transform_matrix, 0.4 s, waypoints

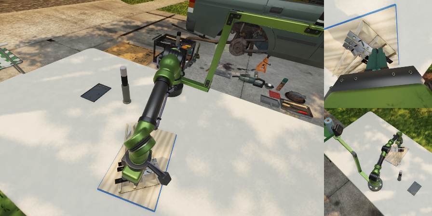R 572 146 50, 1 -8 -100, 99 11 0, 6. Camera 721 275 562, -66 -29 -69, -47 88 8
matrix: -0.107 0.994 0.012 0.572 0.991 0.107 -0.081 0.146 -0.082 0.003 -0.997 0.050; gripper: 0.006

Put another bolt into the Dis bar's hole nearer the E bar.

matrix: -0.106 0.994 0.012 0.572 0.991 0.107 -0.082 0.146 -0.083 0.003 -0.997 0.047; gripper: 0.000
